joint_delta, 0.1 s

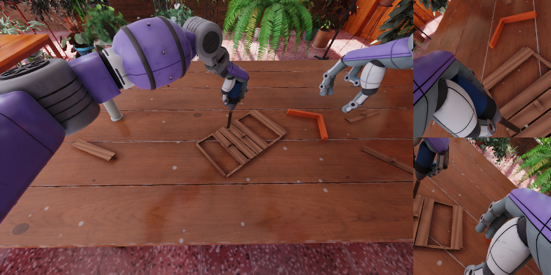R joints 78 71 -23 120 74 -86 26, 485 -300 253, 0 0 -100, 98 21 0, 48, tips 15 15 124, 24 78 125, 6 78 125, -10 40 66. L joints 113 12 -80 69 81 -58 -5, 615 -89 151, 2 2 -100, -50 87 1, 27, tips 15 -26 124, 21 -69 125, 4 -67 124, -12 -64 122. Torso joints 363. Base. Head -1 50. Camera 183 -1 478, 64 -1 -77, -1 -100 0

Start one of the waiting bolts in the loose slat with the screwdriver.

R500500500500500500500499t500500500i500500500r500500500 L496501499501497503500485t503471490i499520494m501507498r500500500 B500500500 E499500
